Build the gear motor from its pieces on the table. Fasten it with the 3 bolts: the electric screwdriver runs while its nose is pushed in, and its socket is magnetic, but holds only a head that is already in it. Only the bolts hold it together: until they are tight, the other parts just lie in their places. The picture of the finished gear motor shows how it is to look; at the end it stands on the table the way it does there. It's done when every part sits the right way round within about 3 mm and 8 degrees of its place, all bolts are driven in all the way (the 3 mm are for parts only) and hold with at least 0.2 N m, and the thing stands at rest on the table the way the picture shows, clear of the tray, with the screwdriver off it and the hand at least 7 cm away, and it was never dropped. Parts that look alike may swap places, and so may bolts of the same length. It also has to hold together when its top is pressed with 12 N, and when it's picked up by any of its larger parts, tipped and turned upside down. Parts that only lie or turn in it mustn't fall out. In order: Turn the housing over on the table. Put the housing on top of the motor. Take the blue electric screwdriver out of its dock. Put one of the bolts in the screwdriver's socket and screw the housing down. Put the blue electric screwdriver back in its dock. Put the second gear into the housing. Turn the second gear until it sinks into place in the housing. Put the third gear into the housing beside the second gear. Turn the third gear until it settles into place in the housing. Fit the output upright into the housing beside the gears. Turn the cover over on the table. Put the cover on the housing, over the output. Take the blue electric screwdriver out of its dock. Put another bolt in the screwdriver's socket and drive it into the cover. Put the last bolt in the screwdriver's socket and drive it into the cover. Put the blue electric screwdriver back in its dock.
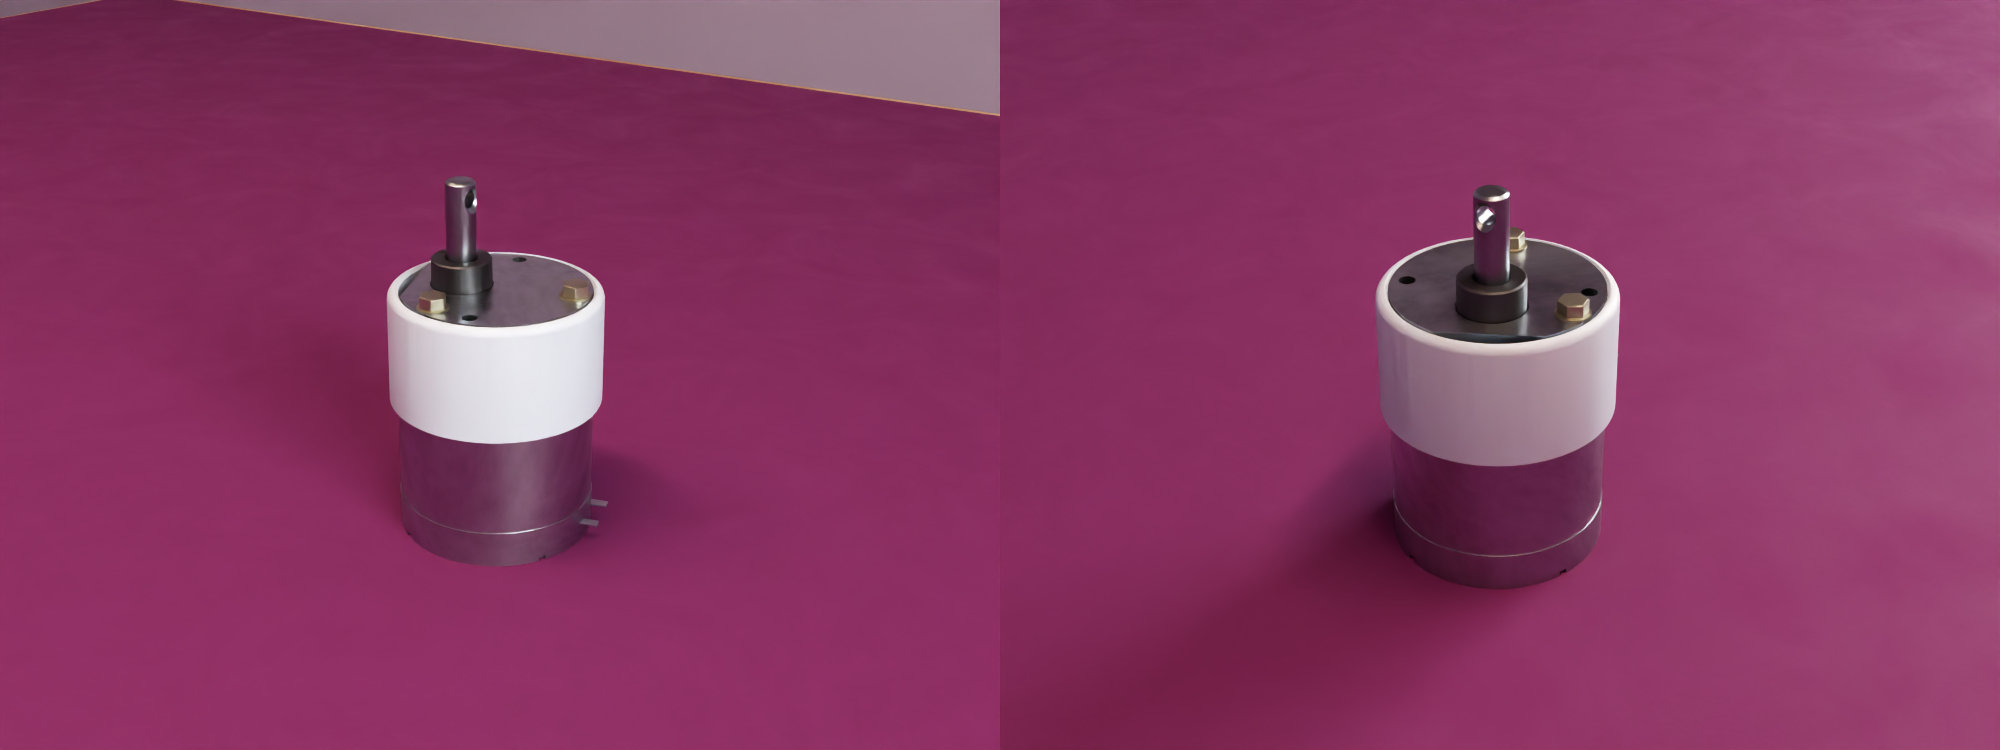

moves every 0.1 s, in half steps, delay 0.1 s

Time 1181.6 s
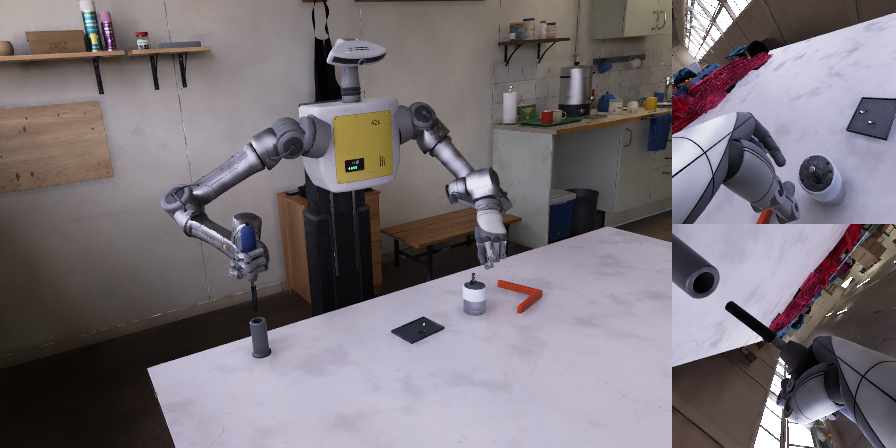C517 R434607518453504412588511454000t523564615i522541572m505541572r490535570e376595636 L590634574493600496494504600011t516469622i518430624m507453580r489456571e625622676

L501480504
L501484504
hold
hold
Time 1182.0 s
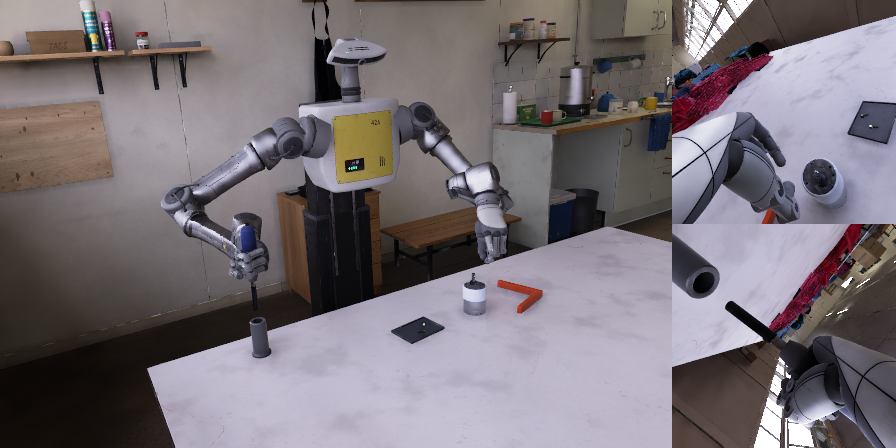C517 R434607518453504412588511454000t523564615i522541572m506541572r490535570e376595636 L590631575494600496494504600011t516469622i518430624m507453580r489456571e626620674

hold
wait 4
B502493500
B505479501
Rm500508489 L497498500 B508465501
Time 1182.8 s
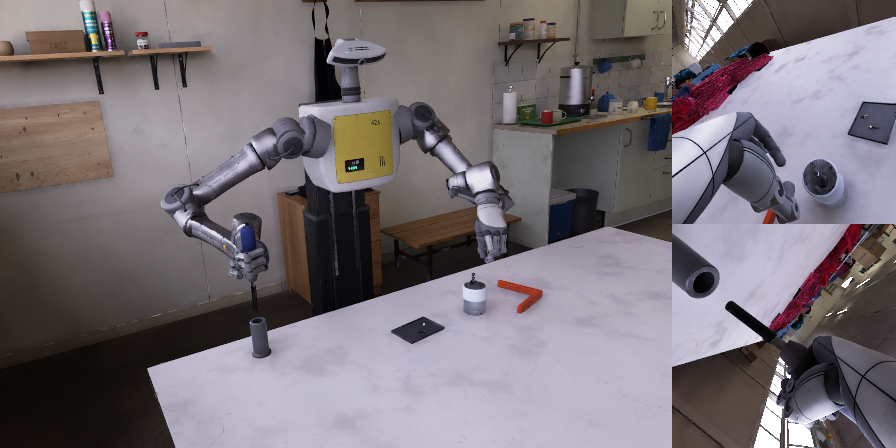C517 R434607518453504412588512454000t523564615i522541572m506541572r490535570e375595636 L590631574493600495494504600011t516469622i518430624m507453580r489456571e625620673

R491504495503500497500 B510458501
B509461501
B506473501
hold
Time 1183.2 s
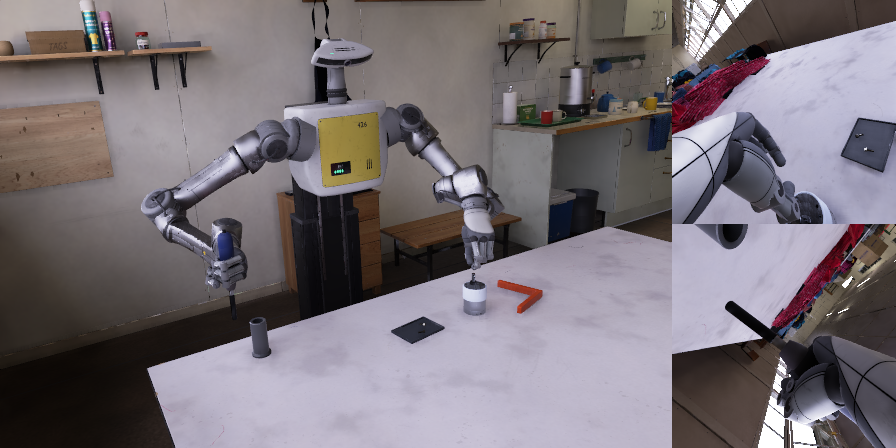C517 R422608506454505412588511454000t523564615i522541572m506541572r490535570e364595625 L577631563494600496494504600011t516469622i518430624m507453580r489456571e613620664

R514486514
Rr500511486
hold
Ri501505489
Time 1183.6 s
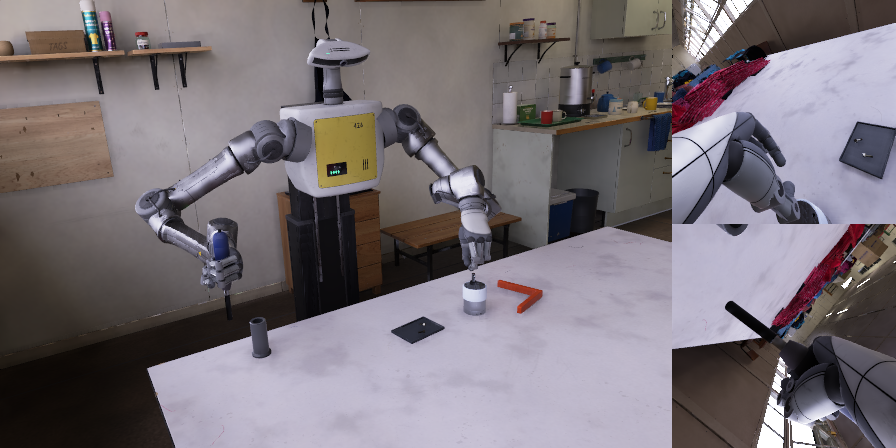C517 R422606506454504411588512455000t523564615i522541572m506541572r490535570e361595623 L577631563493600495493504600011t516469622i518430624m507453580r489456571e611620663

hold
Rm499509490
hold
hold
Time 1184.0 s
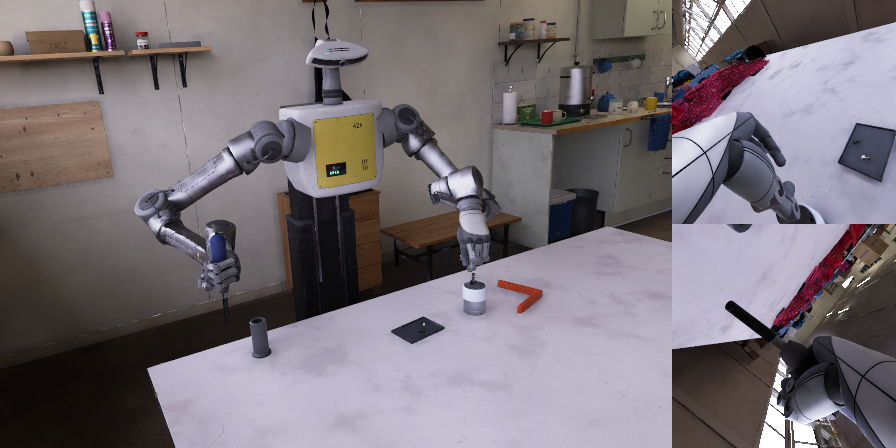C517 R420608505454505411588511454000t522564615i522541572m506541572r490535570e361595623 L576631562494600496494504600011t516469622i518430624m507453580r489456571e611620662

Rr499511486
Ri500506490
hold
Rm500509490
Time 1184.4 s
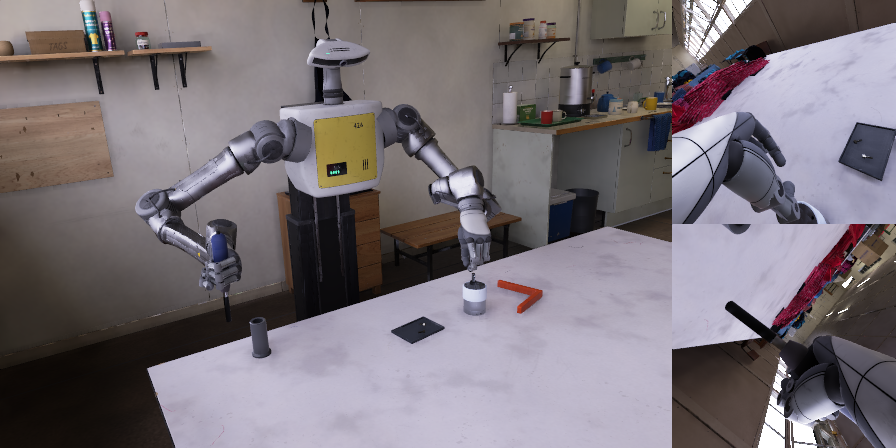C517 R420607505454505411588511454000t522564615i522541572m505541572r490535570e362595623 L576631562494600496494504600011t516469622i518430624m507453580r489456571e611620662

hold
hold
hold
Rm501508490
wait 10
Rm500508490
hold
hold
hold
hold
hold
hold
hold
hold
hold
Rm499508490
hold
hold
hold
Ri501506491
B500497500
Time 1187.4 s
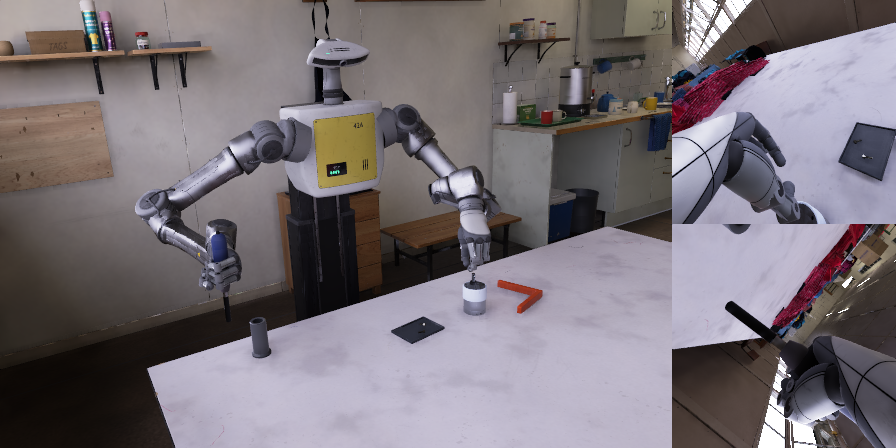C517 R421607505454505411588511454000t522564615i522541572m505541572r490535570e362595623 L576631562494600496494504600011t516469622i518430624m507453580r489456571e611620662

Rm500508489 B500489500
B500476500
B500463500
Rm501509490 B500451500
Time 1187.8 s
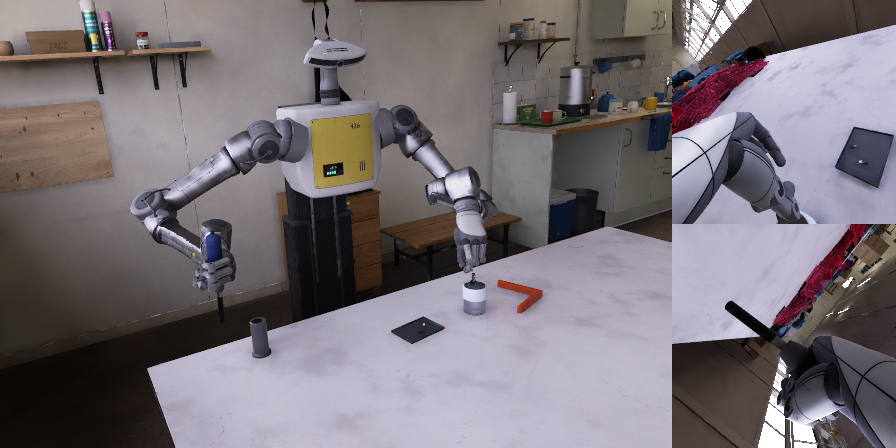C517 R416607503454504412588512454000t522564615i522541572m506541572r490535570e358595621 L571631560493600495494504600011t516469622i518430624m507453580r489456571e607620660

B501443500
B501439500
B500439500
B500441500
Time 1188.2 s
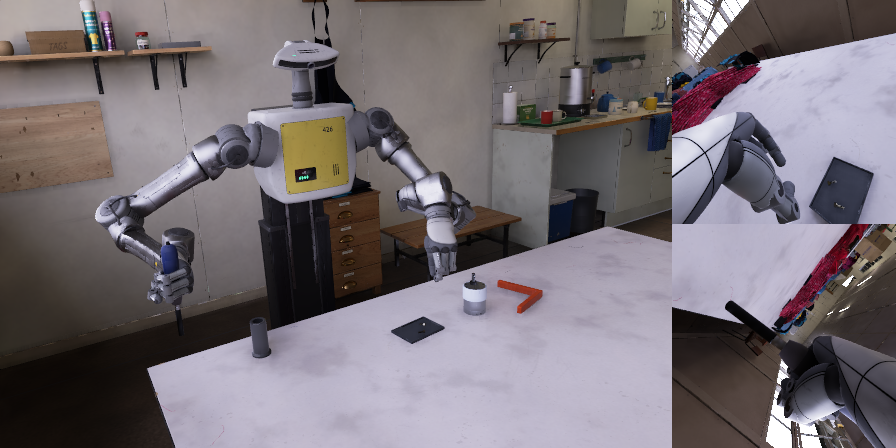C517 R394608491454505412588511454000t522564615i522541572m506541572r490535570e338595610 L549631548494600496494504600011t516469622i518430624m507453580r489456571e587620649

Ri500506490 B500447500
B500455500
B500467500
B501481500
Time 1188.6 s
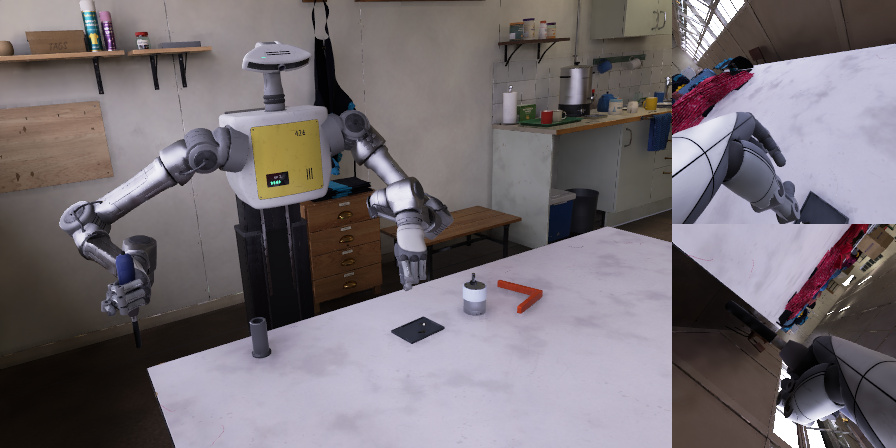C517 R375608482454505411588511455000t522564615i522541572m506541572r490535570e318595600 L531631539494600496494504600011t516469622i518430624m507453580r489456571e568620640

hold
Rm500508490r499511487
hold
R497498503
